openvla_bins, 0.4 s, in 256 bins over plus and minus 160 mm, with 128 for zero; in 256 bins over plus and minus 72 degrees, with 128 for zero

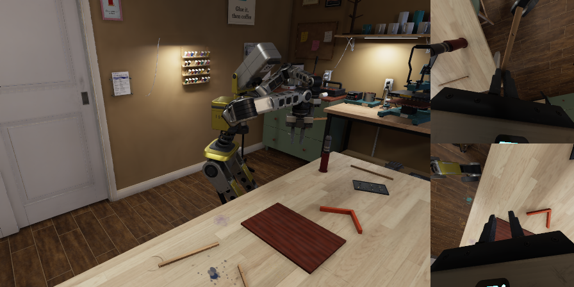R 367 -10 1203, 0 93 36, 98 7 -18, 27. L 563 -155 1582, 0 93 36, -16 -35 92, 7. Base. Camera 679, 0 -93 -36

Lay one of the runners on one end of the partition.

118 130 123 128 131 129 63 129 132 117 128 131 129 1 128 128 106
